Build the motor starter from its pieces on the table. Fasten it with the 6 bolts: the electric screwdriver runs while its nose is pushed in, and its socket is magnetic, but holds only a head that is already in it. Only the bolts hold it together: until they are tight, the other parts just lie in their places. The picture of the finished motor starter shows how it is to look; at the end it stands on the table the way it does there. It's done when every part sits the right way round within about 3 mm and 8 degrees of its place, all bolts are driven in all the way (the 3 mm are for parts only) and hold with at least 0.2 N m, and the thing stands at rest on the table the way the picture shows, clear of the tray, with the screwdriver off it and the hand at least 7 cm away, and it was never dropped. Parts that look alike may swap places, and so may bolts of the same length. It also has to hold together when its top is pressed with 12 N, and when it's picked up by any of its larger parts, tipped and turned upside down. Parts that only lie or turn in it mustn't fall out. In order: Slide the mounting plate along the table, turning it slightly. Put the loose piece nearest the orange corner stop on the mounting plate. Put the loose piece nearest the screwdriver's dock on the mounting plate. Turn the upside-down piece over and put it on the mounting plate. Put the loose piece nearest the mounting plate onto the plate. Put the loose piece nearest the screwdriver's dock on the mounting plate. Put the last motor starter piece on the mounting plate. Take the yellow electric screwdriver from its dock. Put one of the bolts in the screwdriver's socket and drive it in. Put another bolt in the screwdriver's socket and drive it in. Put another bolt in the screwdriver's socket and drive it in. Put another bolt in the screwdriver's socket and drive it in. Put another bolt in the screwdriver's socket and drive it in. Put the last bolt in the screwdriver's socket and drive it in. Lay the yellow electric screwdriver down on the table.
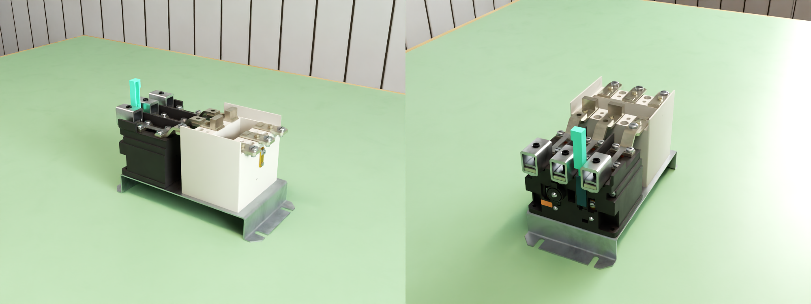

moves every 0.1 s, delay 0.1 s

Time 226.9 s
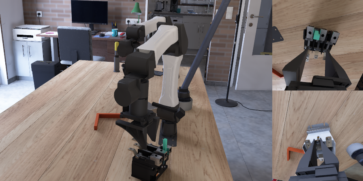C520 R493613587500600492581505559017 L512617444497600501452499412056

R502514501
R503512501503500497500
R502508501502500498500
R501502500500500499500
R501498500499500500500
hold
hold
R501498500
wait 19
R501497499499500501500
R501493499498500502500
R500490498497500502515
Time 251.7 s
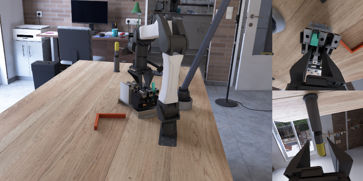C520 R479604742403523494510513401057 L514611559505600508417508445036

L502494499501500500500
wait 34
L500493499501499502500
L498492498501497503500
L500492499501497502500
L502492500502499501500
L502492501502500500500
hold
hold
hold
hold
hold
hold
hold
hold
hold
hold
hold
hold
hold
hold
hold
hold
hold
hold
hold
hold
hold
hold
hold
hold
hold
hold
hold
hold
hold
hold
hold
hold
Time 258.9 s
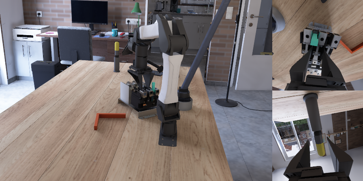C520 R479604742403523494510513401057 L514611559505600508417508444036

hold
hold
hold
L499492499501500502500
L496493497500500503500
L498493498501500502500
L501492500502500500500
L503492501
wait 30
L499493499501500502500
L496493497500499504500
L497493498500499503500
L500492500502500501500
L502492501502500500500
L503492501
hold
hold
hold
hold
hold
hold
hold
hold
hold
hold
hold
hold
hold
hold
hold
hold
R500497499
hold
hold
hold
hold
hold
hold
hold
hold
hold
hold
hold
hold
L502494501501500499500
L502497501500500499500
L503499501499500498500
L502500501
L502500501498500498500
L502500501
L502501499498500498500
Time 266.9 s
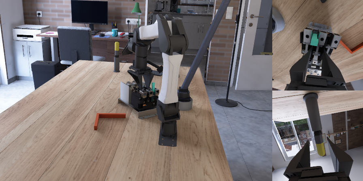C520 R479604742403523494510513401057 L514612559505600506417508444036

L502501496496500498500
L502502495496500498500
L503501495496500498500
L502499495
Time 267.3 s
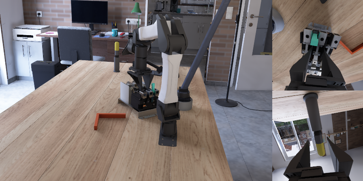C520 R479604742403523494510513401057 L514613559506600504417507444036

L502496496499500499500
L502495496
hold
L502495497500500500500
hold
hold
hold
hold
hold
hold
hold
hold
hold
hold
hold
hold
hold
hold
hold
hold
hold
hold
hold
hold
hold
hold
hold
hold
hold
hold
hold
hold
L500494498500500501500
L495494500502500504500
L494494501
L498493500502500502500
L502492499502500500500
L503492499501500499500
L503492499
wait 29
L502493499
L502495499500500499500
L503498499498500498500
L503500496497500498500
L503501494495500498500
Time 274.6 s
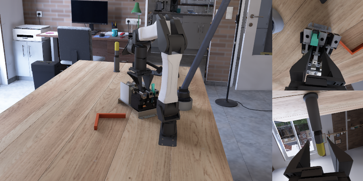C520 R479604742403523494510513401057 L514613559506600504417507444036

L503501494
hold
L503497494498500499500
L503495495499499499500
hold
hold
hold
L503495495499500499500
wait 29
L503496496
L501497498500500500500
L500498500500500500514
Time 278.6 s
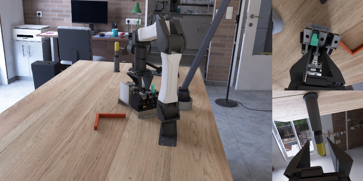C520 R479604742403523494510514401057 L514614559507600503418507444036

L500499500500500500512
hold
hold
L500498499500500500500
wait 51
R500500500
R496510502499502499500
R491521505498503497500
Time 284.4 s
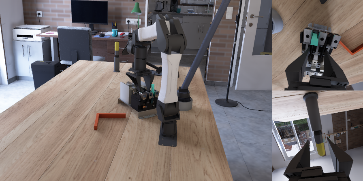C520 R479604742403523494510514401057 L514614559506600503418507444048

R484522504
R478521503499502498496
R473512504500501499500
R473501508503501501496
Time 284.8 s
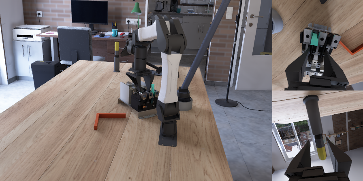C520 R474608741403524493510512401053 L514614559506600503418507444048

R476498510
R480497511504502501496
R485497511503502501500
R488499509
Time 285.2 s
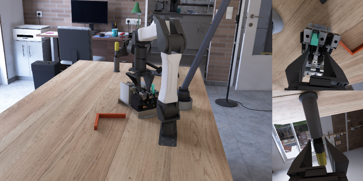C520 R470608741403523492511512401045 L514614559506600503418507444048

hold
R493500508
R496496505502501501500
R499491501502500501500
R500491501
hold
R500491500
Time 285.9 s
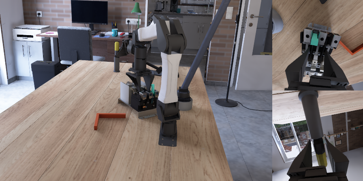C520 R469607741403523493510512401045 L514614559506600503418507444048

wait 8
R499492500502500501460
R499492500502500501460
R500492500502500501461
hold
hold
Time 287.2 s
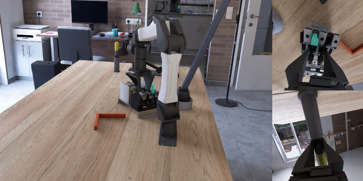C520 R469607741403523492511512401031 L514614559506600503418507444048

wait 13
R499491501
R499476500505499503500 L500495499502500501500
R498451499509498506500 L500491499505500503500
R497439497510498507500 L500486499507500504500
R496436495508499506500 L501483499508500505500
R496431495508499505500 L501482498508500505500
R497431499508500505500 L502485496506500504500
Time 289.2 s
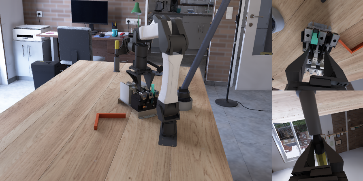C520 R469603740403523492511513401031 L514611559504600508417507444048

R498433499 L503484496505501502500
R500434496 L504481498505502501505
R501434493 L499478506508506499500
R502432490504500503500 L492476519513510497500
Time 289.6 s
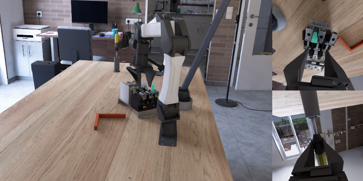C520 R468591740403522493511514402031 L514608559502599513417509445053

R502426490505500504500 L479472536523515499500
R503417491508500505500 L466470549531519502500
R497419483511497506500 L455470555536522506500
R488428471514493506500 L447467558539524511504
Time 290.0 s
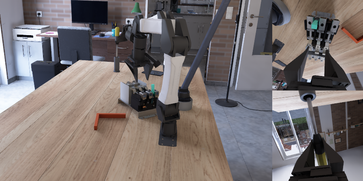C520 R468580740403522493510514402031 L509601565504596528413517455053

R478450453512488504500 L443462556540525516500
R470476438509484501500 L441457551539526520500
R468491431507482499500 L441453544538525524500
R470495431507482499500 L440451537535525527500
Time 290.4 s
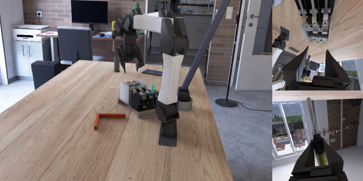C520 R460572726404522482523519405031 L492591578501580560404517479057

R475494433508483500500 L440450530532522529500
R479492433509483501500 L440450525529519530500
R482491432510483502500 L447456523524516527500
R483490430510482502500 L456467522519513523500
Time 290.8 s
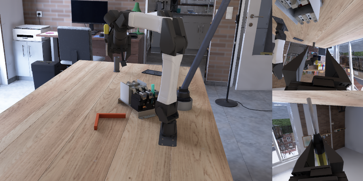C520 R451575707410526466540519410031 L477580583494563578400497495057

R486490429510482503500 L469484522512510516500
R489490428510482503500 L483504521505507508500
R493491429509482503500 L491512518501504504500
R496491429509481504500 L495512515
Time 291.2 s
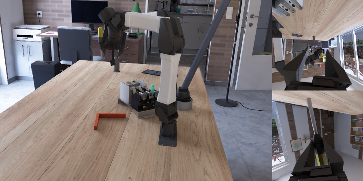C520 R445578689417530453554522419031 L471578587493556582401488500057

R499491429509481504500 L497509512500502501500
R503492429509481505500
R507492429508481505500
R511493429508481505500
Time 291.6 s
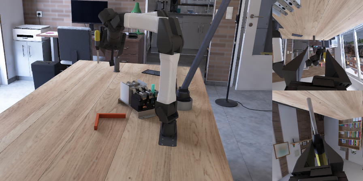C520 R443580668428533439569524432031 L471578589494556583401487502057

R514492431508480505500
R517492432508480506500
R521492432508480506500
R524493433507480506500
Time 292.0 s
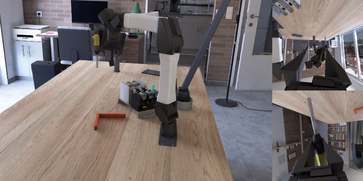C520 R445583647442537428581526448031 L471579589494556583401487502057

R528493434507479506500
R531493435507479507500
R535493437506479507500
R539493438506479507500
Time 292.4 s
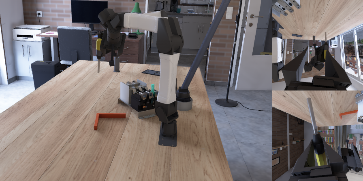C520 R451585627457541419590529467031 L471579589494556583401487502057

R542492441505479507500
R543492444505479507500
R540492452504481507500
R534491463503485507500
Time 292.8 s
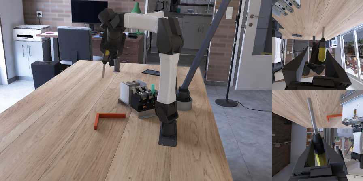C520 R463587606477545414595530490031 L471579589494556583401487502057

R526490475501489507500
R518489486500493506500
R512487493500495506500
R507486497
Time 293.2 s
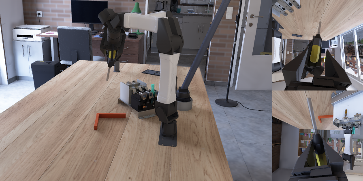C520 R468588600484547413595531499031 L471579589494556583401487502057

R502486497498498506500 L499503504501501501500
R497485495497498506500 L501497501502502502500
R494484494496498506500 L502495500
hold
L502495501
hold
hold
hold
L502495501
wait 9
L500492503503501505500
L498488506503501509500
L497495514
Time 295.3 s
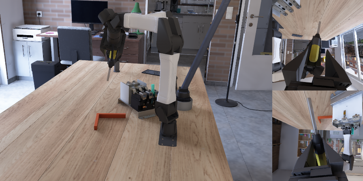C520 R469589600484547413595530499031 L471578589494556583401487502057

L497509523501501505496
L498517527500501503500
L498523526499500500496
L495525522498499499500
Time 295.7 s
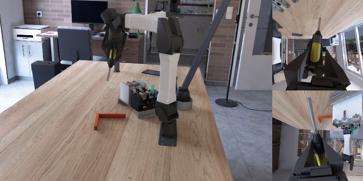C520 R469589600484547413595530499031 L472578593494554584402482504049

L495525517498499498496
L495519512
L496514509
L497512507
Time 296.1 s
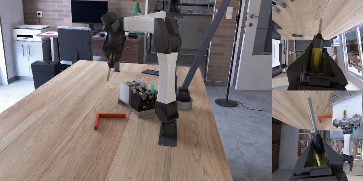C520 R469589600484547413595530499031 L472582597495555584401484505045

hold
L499507504499499500500
L500500502500500501500
L501498501
L501497501
hold
hold
L501498501
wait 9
L501498501500500501460
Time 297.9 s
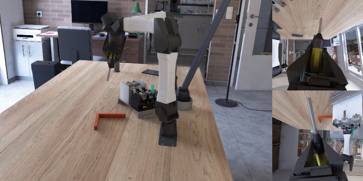C520 R469589600484547413595530499031 L472582598495554584402483505045

L501498501500500501460
L500498501500500501470
hold
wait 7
R496486495497498505515 L499491503502500503500
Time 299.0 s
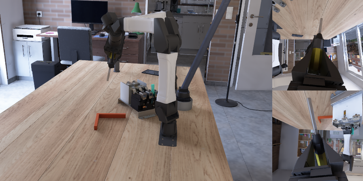C520 R469589600484547413595531499031 L472582598495554584402483505030

R499491497498499503509 L497480506506501506500
R501494499499500502514 L496474507508502507500
L496473508
L496473508
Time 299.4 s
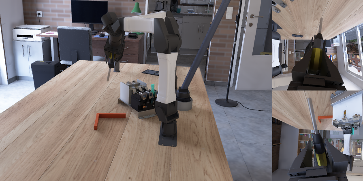C520 R469589600484547413595530499049 L472582598495554584401484505030

L496473508
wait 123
R502491500
R506480503497499504500
R510472506496498505500
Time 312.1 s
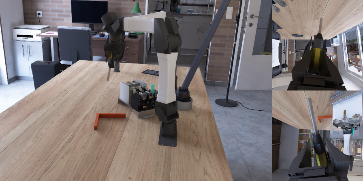C520 R469588600484547413595530499049 L472582598495554584402483505030

R512473509497498504500
R513476513
R509478521499501502500
R501485530501505501500
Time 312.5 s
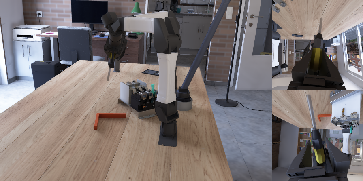C520 R470585603483546413595533499049 L472582598495554584402483505030

R488502544505511497500
R478517555509517494500
R474523563511521491500
R473528567512524489500
